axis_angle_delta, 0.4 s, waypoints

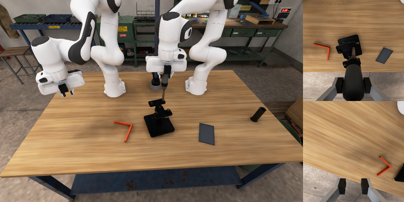R 399 -521 280, 0 -1 -100, -42 91 -1, 28. L 375 9 364, 0 1 -100, 0 100 1, 36. Camera 991 -105 770, -72 5 -69, 6 100 1

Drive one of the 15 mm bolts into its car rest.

right position: 0.0 0.0 0.0; rotation: 0.27 -0.93 -0.26 0.1
left position: 0.0 0.1 -0.5; rotation: -1.00 0.04 -0.05 0.2; gripper: 0.0
